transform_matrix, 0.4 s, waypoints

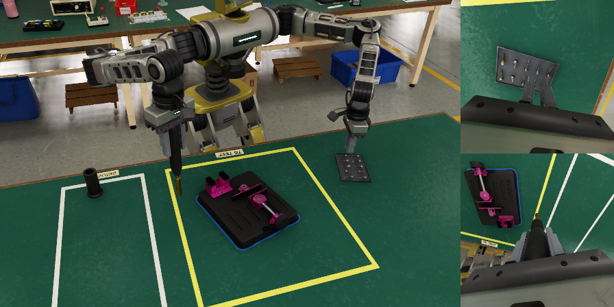R 405 -457 284, 0 0 -100, 17 -98 0, 34. L 482 150 65, 0 -1 -100, -80 60 0, 12. Base. Camera 1107 -809 841, -64 48 -60, 60 80 0
right matrix: 0.985 0.173 0.003 0.405 0.173 -0.985 -0.001 -0.457 0.003 0.001 -1.000 0.284; gripper: 0.034
left matrix: -0.595 -0.803 -0.002 0.482 -0.803 0.595 -0.006 0.150 0.006 -0.002 -1.000 0.065; gripper: 0.012
base: 0.000 0.000 0.000

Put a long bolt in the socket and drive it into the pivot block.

right matrix: 0.983 0.182 0.003 0.405 0.182 -0.983 -0.001 -0.457 0.003 0.002 -1.000 0.285; gripper: 0.024
left matrix: -0.602 -0.798 -0.006 0.479 -0.798 0.602 -0.004 0.147 0.007 0.003 -1.000 0.054
